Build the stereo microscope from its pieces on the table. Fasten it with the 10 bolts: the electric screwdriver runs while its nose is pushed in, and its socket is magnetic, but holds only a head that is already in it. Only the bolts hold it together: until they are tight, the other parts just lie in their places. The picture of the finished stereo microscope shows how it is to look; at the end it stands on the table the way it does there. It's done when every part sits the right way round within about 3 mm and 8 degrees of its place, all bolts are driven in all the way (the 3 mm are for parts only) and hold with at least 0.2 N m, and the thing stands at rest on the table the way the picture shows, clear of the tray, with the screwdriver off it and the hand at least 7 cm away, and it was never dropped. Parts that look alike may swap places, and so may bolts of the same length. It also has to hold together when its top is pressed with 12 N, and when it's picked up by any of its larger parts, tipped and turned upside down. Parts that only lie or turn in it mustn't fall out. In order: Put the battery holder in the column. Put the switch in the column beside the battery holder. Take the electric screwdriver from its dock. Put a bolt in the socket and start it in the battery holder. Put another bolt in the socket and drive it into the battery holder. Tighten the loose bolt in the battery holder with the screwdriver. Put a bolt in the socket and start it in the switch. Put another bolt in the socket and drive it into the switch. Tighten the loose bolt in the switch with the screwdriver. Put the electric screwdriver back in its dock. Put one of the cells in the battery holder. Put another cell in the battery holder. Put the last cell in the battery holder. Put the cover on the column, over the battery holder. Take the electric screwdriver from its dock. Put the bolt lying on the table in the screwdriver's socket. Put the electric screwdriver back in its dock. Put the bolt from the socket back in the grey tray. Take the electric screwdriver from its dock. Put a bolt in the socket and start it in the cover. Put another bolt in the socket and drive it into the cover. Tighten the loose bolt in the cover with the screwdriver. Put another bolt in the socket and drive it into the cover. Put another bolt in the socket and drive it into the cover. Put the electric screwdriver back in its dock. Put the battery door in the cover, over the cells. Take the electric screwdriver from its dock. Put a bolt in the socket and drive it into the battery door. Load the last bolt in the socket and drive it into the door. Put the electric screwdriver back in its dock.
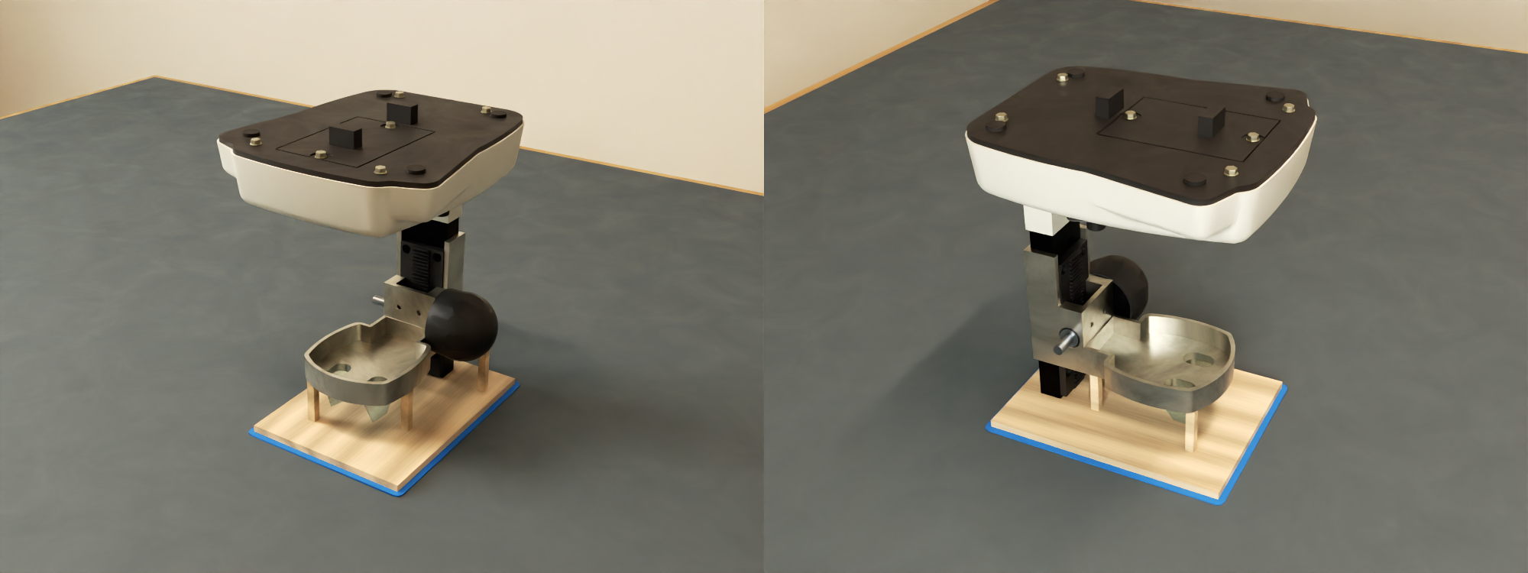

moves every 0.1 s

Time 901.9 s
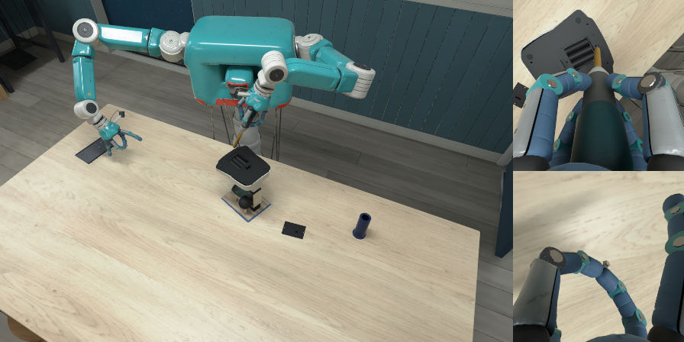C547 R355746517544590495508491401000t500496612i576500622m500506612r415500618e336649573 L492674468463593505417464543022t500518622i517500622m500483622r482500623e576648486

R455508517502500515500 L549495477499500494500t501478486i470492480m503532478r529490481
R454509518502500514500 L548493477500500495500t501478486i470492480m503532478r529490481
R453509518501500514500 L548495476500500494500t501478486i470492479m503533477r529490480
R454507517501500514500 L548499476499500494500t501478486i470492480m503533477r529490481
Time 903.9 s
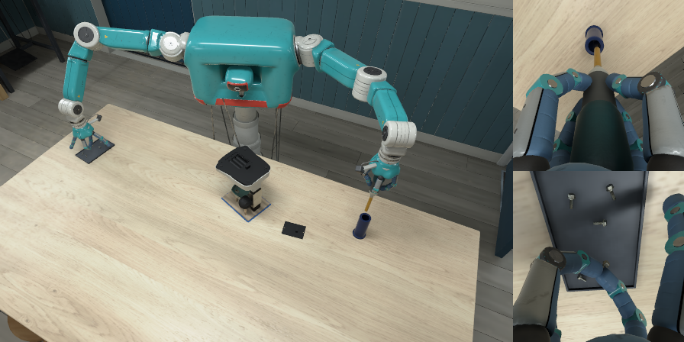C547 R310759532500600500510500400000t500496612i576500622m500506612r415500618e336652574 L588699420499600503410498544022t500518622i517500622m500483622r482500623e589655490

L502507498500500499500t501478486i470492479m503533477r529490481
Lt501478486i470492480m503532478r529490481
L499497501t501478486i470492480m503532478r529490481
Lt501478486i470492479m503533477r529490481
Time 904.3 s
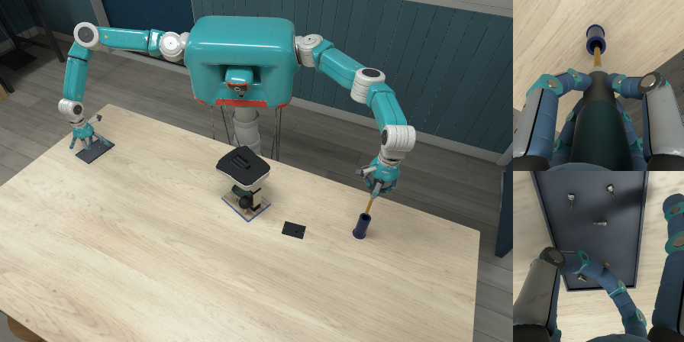C547 R310759532500600500510500400000t500496612i576500622m500506612r415500618e336652574 L589702419500600503410498544022t500518622i517500622m500483622r482500623e588656489

L500497501499500500500t501478486i470492480m503533477r529490481
Lt501478486i470492479m503533477r529490481
Lt501478486i470492479m503532477r529490481
Lt501478486i470492479m503532477r529490481
Lt501478486i470492479m503532477r529490481
Lt501478486i470492479m503533477r529490481
Rt500511492 Lt501478486i470492479m503533477r528490481
Lt501478486i470492479m503532477r528490481
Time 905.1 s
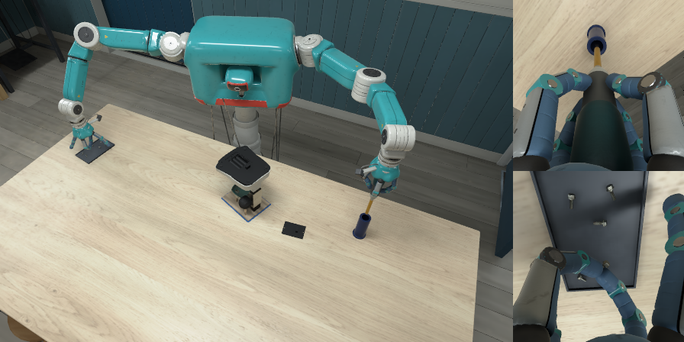C547 R310759532500600500510500400000t500496612i576500622m500506612r415500618e336652574 L589702419500600502410499544022t500518622i517500622m500483622r482500623e589656490

Lt501478486i470492479m503532477r528490481
Rm500482482 Lt501478486i470492479m503532477r528490481
Rt500510491 Lt501478486i470492479m503533477r528490481
Lt501478486i470492479m503533477r528490481
Lt501478486i470492479m503532477r528490481
Lt501478486i469492479m504532477r528490481
Lt501478486i469492479m504532477r528490481
Lt501478486i469492479m504533477r528490481
Lt501478486i470492479m504533477r528490481
Lt501478486i470492479m504533477r528490481
Lt501478486i470492479m504532477r528490481
Lt501478486i469492479m504532477r528490481
Lt501478486i469492479m504532477r528490481
Lt501478486i469492479m504533477r528490481
Lt501478486i469492479m504533477r528490481
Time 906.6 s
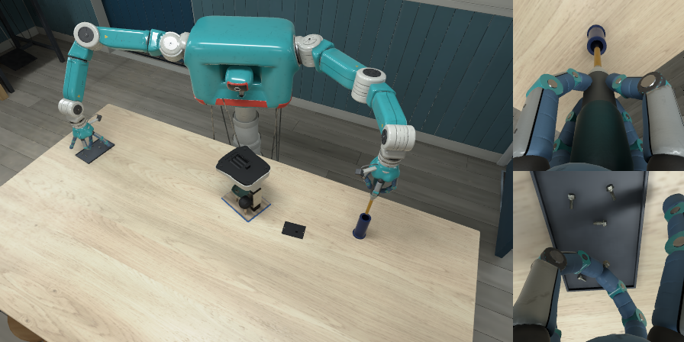C547 R310759532500600500510500400000t500496612i576500622m500506612r415500618e336652574 L589702419500600502410499544022t500518622i517500622m500483622r482500622e589656490

Lt501478486i469492479m504533477r528490481
Lt501478486i469492480m504532478r528490482
Lt501478486i469492479m504532477r528490482
Lt501478486i469492479m504533477r528490482
Lt501478486i469492479m504533477r528490482
R500501501 Lt501478486i469492479m504533477r528490482
R498505502 Lt501478486i469492479m504532477r528490482
R497509503 Lt501478486i469492479m504532477r528490482
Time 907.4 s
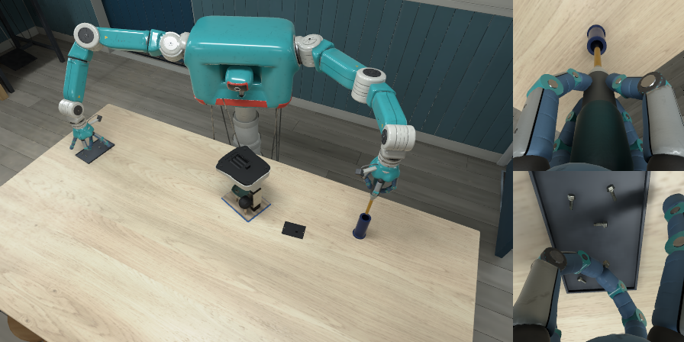C547 R310760532500600500510500400000t500496612i576500622m500506612r415500618e336653574 L589702419500600502410499544022t500518622i517500622m500483622r482500623e589656490

R497512503 Lt501478486i469492479m504533477r528490482
R498512503 Lt501478486i469492479m504533477r528490482
R499509502e500505493 Lt501478486i469492479m504533477r528490482
R500506501 Lt501478486i469492479m504532477r528490482
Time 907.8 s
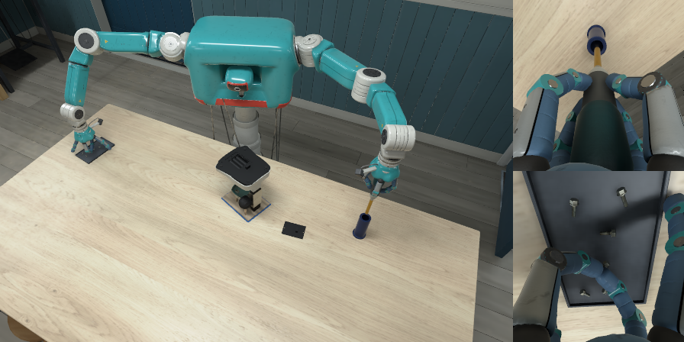C547 R309765533500600500510500400000t500496612i576500622m500506612r415500618e336656571 L589702419500600502410499544022t500518622i517500622m500483622r482500623e589656490

R500505500 Lt501478486i469492479m504532477r528490482
R500504501 Lt501478486i469492479m504533477r528490482
Lt501478486i469492479m504533477r528490482
Lt501478486i469492479m504533477r528490482
